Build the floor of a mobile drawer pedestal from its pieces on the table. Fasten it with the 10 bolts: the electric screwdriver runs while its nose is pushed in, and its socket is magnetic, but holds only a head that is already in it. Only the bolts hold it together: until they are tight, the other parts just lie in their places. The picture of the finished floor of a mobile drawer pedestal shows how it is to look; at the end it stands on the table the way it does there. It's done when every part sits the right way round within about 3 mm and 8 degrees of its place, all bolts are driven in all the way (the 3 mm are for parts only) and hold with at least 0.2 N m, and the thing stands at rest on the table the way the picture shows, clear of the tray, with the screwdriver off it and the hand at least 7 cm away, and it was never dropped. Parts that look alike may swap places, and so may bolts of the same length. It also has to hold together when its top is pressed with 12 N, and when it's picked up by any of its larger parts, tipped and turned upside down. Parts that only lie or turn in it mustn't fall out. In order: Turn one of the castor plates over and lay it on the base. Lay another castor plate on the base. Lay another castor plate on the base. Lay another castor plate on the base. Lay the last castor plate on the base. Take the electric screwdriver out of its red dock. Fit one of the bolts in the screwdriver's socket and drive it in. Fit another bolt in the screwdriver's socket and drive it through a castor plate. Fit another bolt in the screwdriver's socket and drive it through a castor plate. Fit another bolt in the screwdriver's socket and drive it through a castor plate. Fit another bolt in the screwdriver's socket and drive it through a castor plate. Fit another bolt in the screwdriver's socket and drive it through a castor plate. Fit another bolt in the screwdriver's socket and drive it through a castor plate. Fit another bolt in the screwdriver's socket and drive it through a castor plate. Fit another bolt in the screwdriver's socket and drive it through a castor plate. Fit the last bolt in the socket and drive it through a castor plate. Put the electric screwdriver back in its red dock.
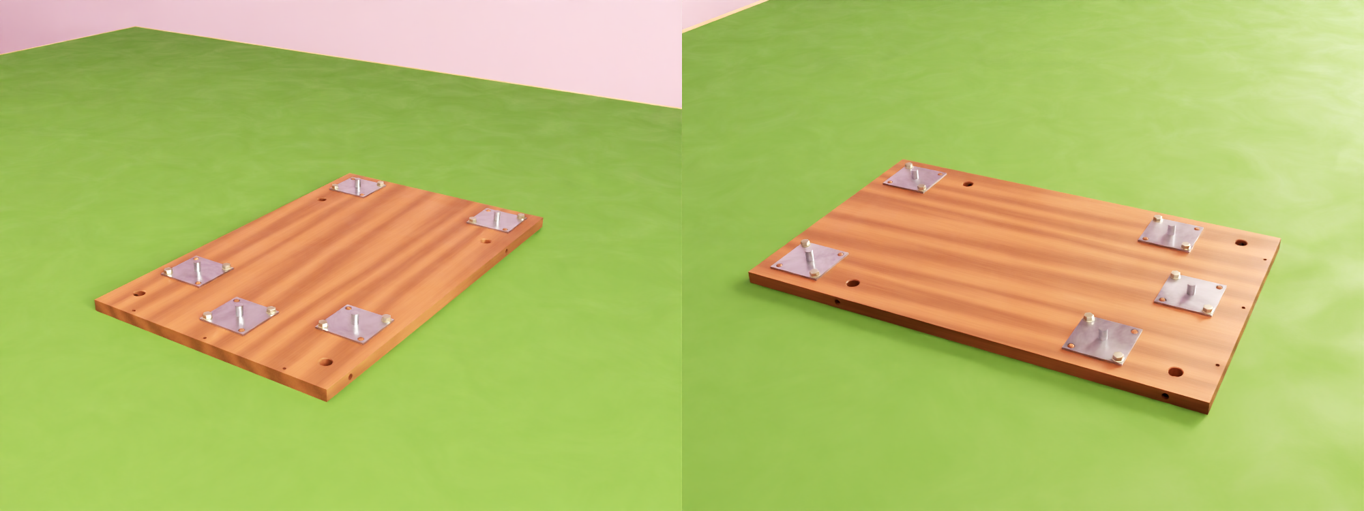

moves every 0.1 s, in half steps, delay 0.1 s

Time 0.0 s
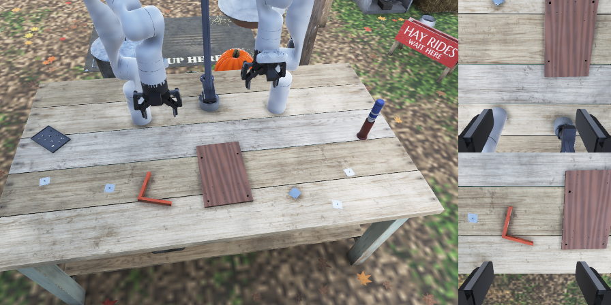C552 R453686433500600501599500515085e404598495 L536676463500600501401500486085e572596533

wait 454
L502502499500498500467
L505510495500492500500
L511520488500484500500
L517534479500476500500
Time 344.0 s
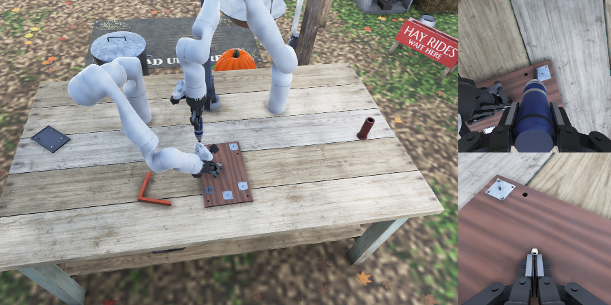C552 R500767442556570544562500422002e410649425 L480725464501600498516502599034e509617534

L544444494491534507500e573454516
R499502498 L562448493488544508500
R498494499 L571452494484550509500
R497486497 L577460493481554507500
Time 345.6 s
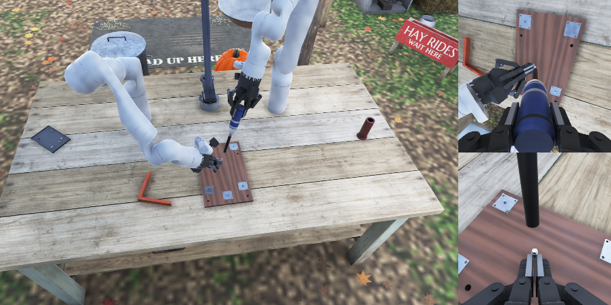C552 R500757442556570544562500421002e409642430 L518705459474592472591533526034e581597538

hold
hold
hold
hold
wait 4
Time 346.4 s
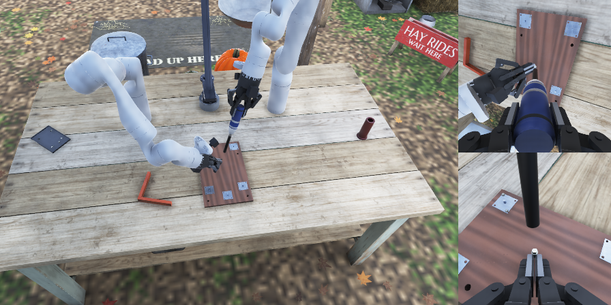C552 R500757442556570544562500421002e409642430 L518705459474592471591533526034e582597538

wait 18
L498504499
L497512497
L495516495
L496518493
L494518493
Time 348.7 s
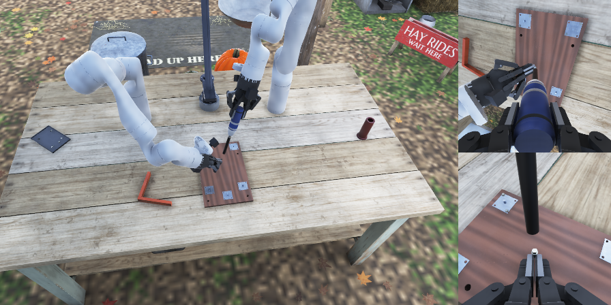C552 R500757442556570544562500421002e409642430 L517707458474592471591533526034e578596538

L494516493
L495510495
L499508496
L499508496
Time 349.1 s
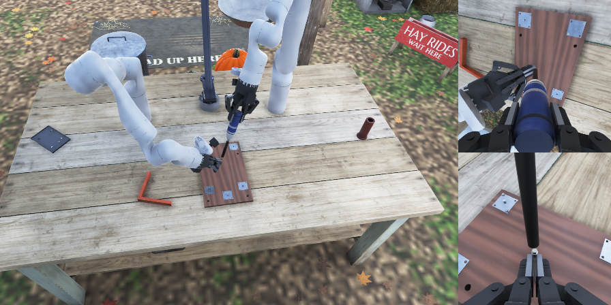C552 R500757442556570544562500421002e409642430 L516711457474592472591533526034e570596538

L499506498
L499504498
L499502498
hold
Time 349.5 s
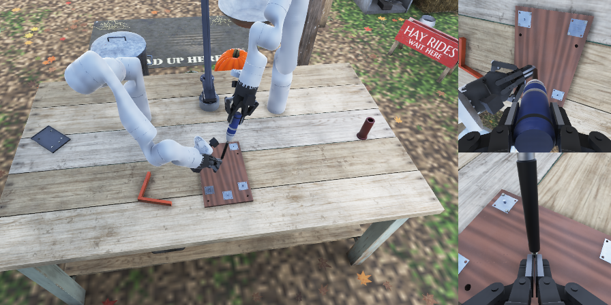C552 R500757442556570544562500421002e409642430 L515713457474592471591534526034e567596538

L500500500
L498502501
L498502499
L499500498503490503500
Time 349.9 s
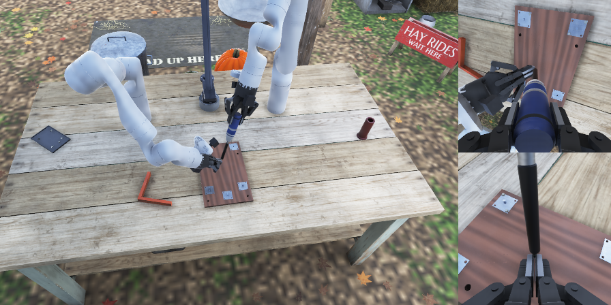C552 R500757442556570544562500421002e409642430 L515713457474592471591533526034e566596538

L499498498507476509500e488500503
L500498500510462512500
L498498501512452513500e480502510
L499500498515448515500
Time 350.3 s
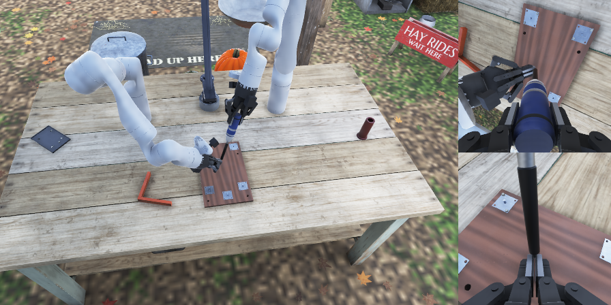C552 R500757442556570544562500421002e409642430 L515713457474592471583536542034e564596539

L498500499515448516500
L498498501513446517500
R500498500 L498498501513444517500
L498500499515444516500
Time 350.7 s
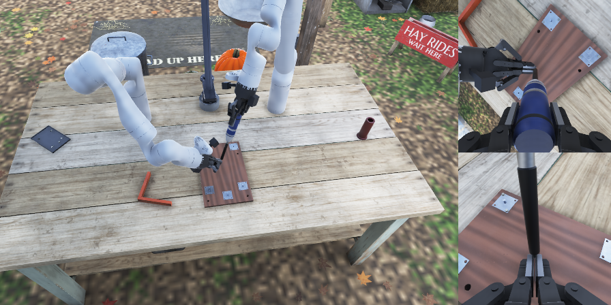C552 R500757442556570544562500421002e409642430 L515713457475593471556538574034e559597541

L499500498515444516500
L500500500515446516500
L500500500515448516500
L500500500513454515500
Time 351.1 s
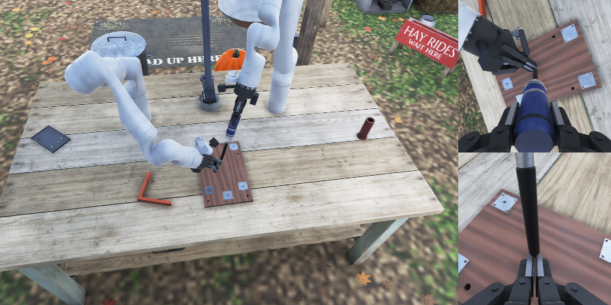C552 R500757441556570544562500421002e409641430 L515713457475593471515533593034e552598544

L499500498510462512500
L499502498
L499502498497508497500
L500502500491528492500
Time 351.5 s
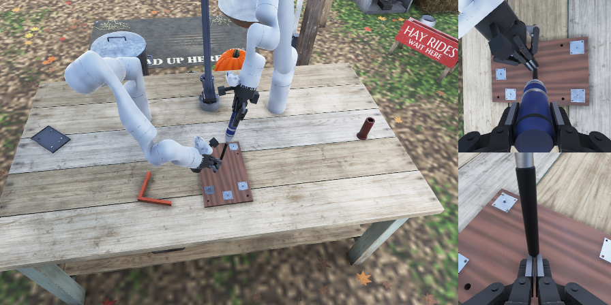C552 R500758441556570544562500421002e409641430 L515713457475593472487526596034e546599546

L500502500491536490500
L500502500491530492500
L500500500495514495500
hold
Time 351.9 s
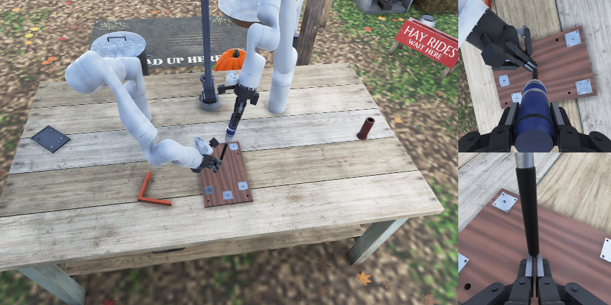C552 R500758441556571544562500421002e409641430 L515713457475593472510531594034e551598544

hold
L499502498
hold
hold
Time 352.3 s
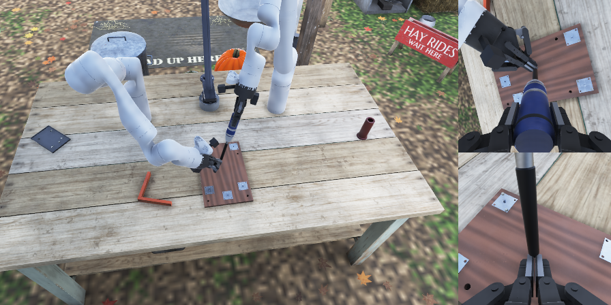C552 R500758441556571544562500421002e409641430 L515713457475593471511532594034e551598544

hold
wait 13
L500500500
L502500501
L502500501500500500500
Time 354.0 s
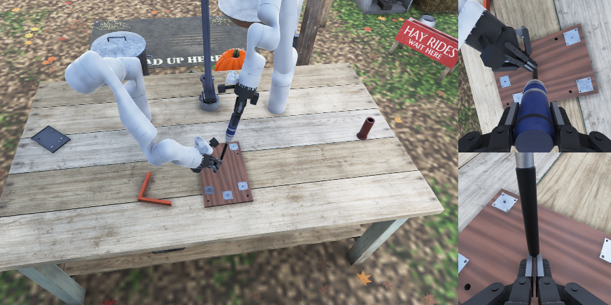C552 R500758441556570544562500421002e409641430 L515713457475593472511532594034e551598544

L502498501
hold
L500502500
hold
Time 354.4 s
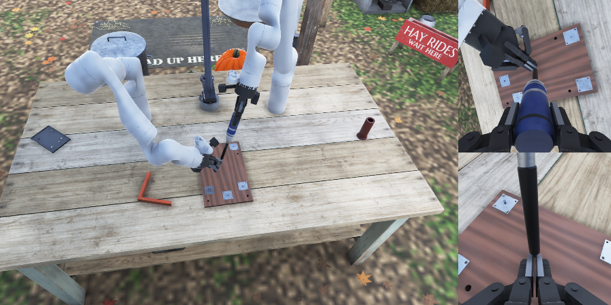C552 R500757442556570544562500422002e409641430 L516713457475593472511532594034e552598544

L500502500
L499502498498508499500
L499502498494522493500
L499500498490536488500
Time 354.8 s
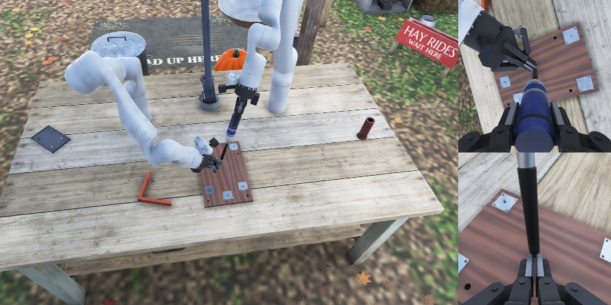C552 R500757441556570544562500421002e409641430 L515714457475593472514532594034e552598544

L500500500485546485500
L500500500485554485500
L499500498485556484500
L499498498483556484500
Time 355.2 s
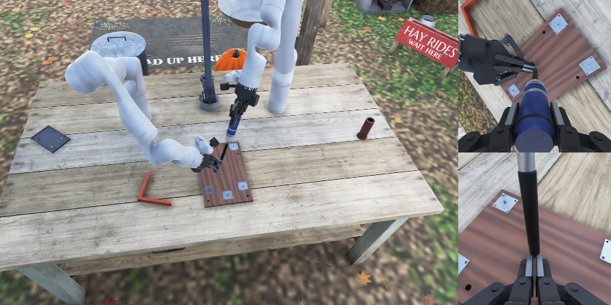C552 R500757442556570544562500422002e409641430 L515714457475593472546537580034e558597541

L499500498483556484500e523498487
L499500498485554485500e521498486
L499498498485554484500e519498488
L499498498483554484500
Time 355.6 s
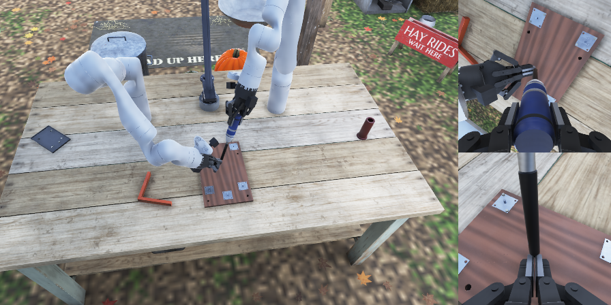C552 R500757442556570544562500421002e409642430 L515714456474593472582536545034e563597539

L500498500484554486500e512500492
L499500498486548487500e510500493
L498500499488538489500
hold
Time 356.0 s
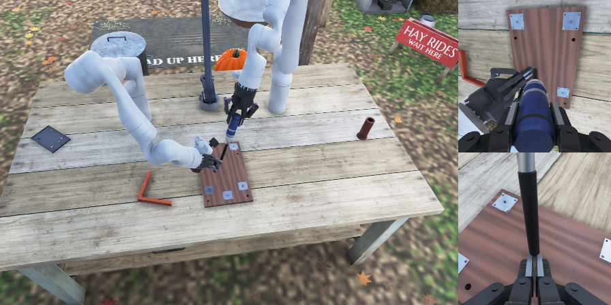C552 R500757441556570544562500421001e409641430 L515714456474592472595529507034e565596537

L498500501501492504500
L499500498507472509500
L499500498510464512500
L499500498507470509500
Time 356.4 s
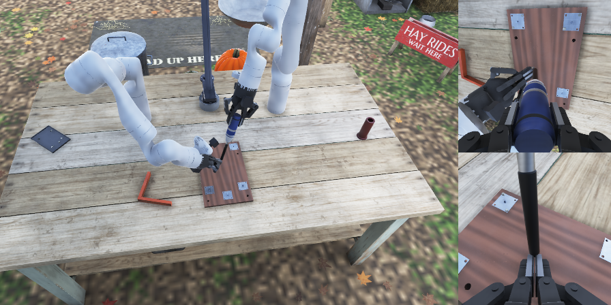C552 R500757441556570544562500421001e409641430 L515714456474592472594530512034e565596537

hold
L498500501499496502500
hold
L499500498
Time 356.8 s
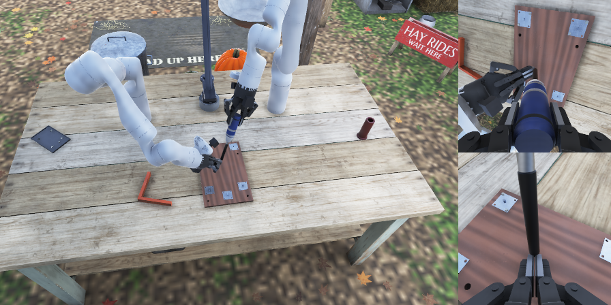C552 R500757441556570544562500421001e409641430 L515714456474592472591533526034e565596537

hold
hold
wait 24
R501500502500500500514
hold
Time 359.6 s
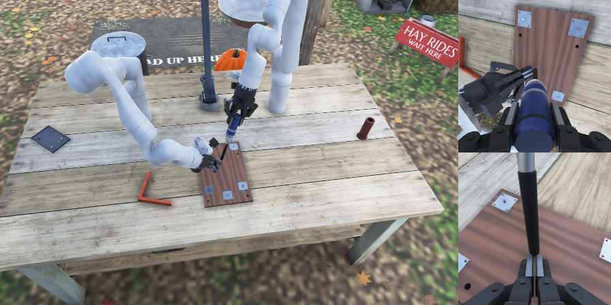C552 R500757441556570544562500421001e409641430 L515714456474592472591533526034e565596537

hold
R495496495500500500490 L501492504
R488488489 L504482505
R475478484 L502474499502496499500
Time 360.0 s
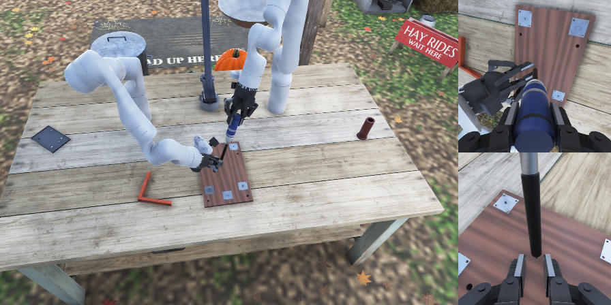C552 R500757441556570544562500422020e409641430 L515713457474592471590534526034e566596537

R460474482 L497470490506488500500
R439476482499500502500 L490476478511482501500
R421482485497500505500 L484490465513478501500
R407490489497500505500 L480500458513476501500
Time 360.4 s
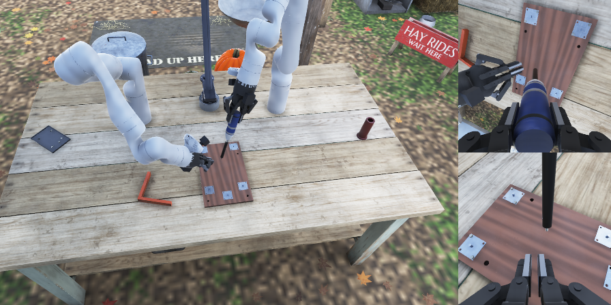C552 R489751438555572543562499421006e403637434 L514708454476594474587532537034e566596537

R402494491495500505500 L479502456512472499500
R399496496494500508500e461466538 L479504454514468498500
R399500498493500510500 L479504454514466498500
R398502500493500512500 L477506455514466498500
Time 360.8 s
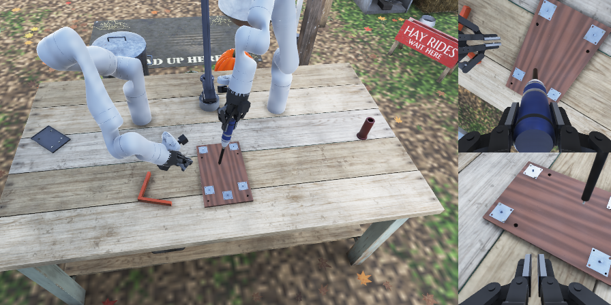C552 R468750436552576540562499421006e392630441 L509709444483596480577526558034e546600531

R396500501491500513500 L475508457512466499500
R396498501492498515500 L473510458514466498500
R396498499490498515500 L475510455512464497500
R398498498490500515500 L475510455512464497500
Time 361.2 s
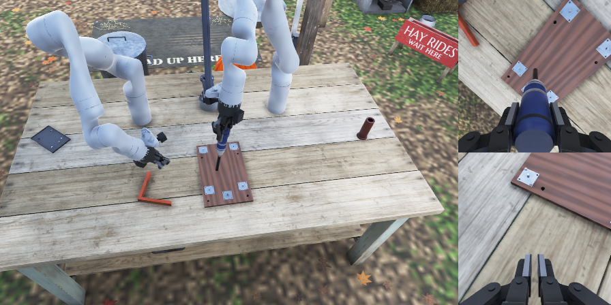C552 R449750436545582535562500421006e385623450 L505711436488598486562519576034e529607521

R398498500488500516500 L474512460511466495500
R401496503488500518500 L478512459511466495500
R400496506488500518500 L476516461509468495500
R402498507488500518500e504470549 L481520464507470496500
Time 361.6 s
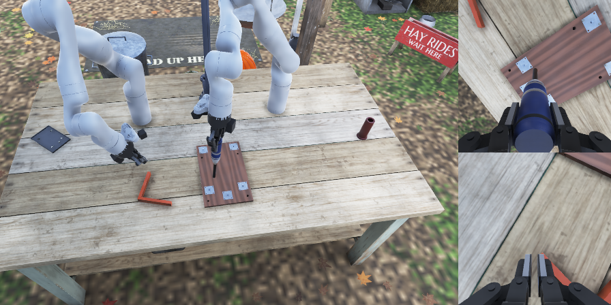C552 R424749437534590527561500421006e381616461 L498714426496600493538508592034e516618509

R400498508487500518500 L481524470507474496500
R402498507487500518500 L486522479505478496500
R401498512487500518500 L490518488505480496500
R402498515487500518500 L494510493503486497500
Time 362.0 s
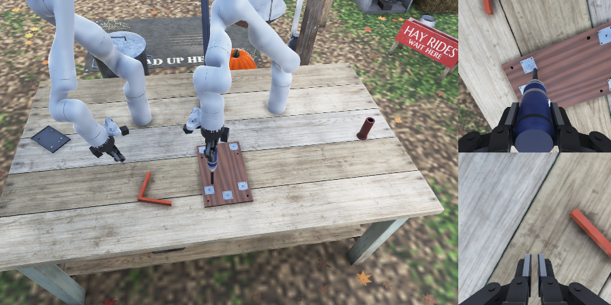C552 R402749439523596517561500421006e381610472 L495719421500600498520502598034e508627500

R401496518487500518500
R402498520487500518500
R404498521487500518500
R405502523487500518500
